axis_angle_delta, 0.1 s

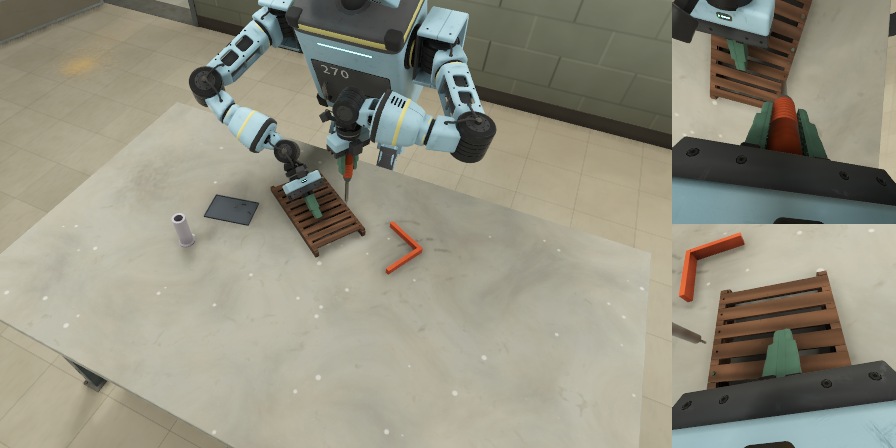R 469 61 40, 39 66 -64, 86 -50 0, 0. L 395 125 198, 0 0 -100, -86 51 0, 30. Base. Camera 1301 524 1118, -58 -28 -76, -43 90 0

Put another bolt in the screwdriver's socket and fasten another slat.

right position: 0.0 0.0 -0.5; rotation: -0.73 0.65 -0.23 0.6; gripper: 0.0
left position: 0.0 -0.1 -0.1; gripper: 0.0
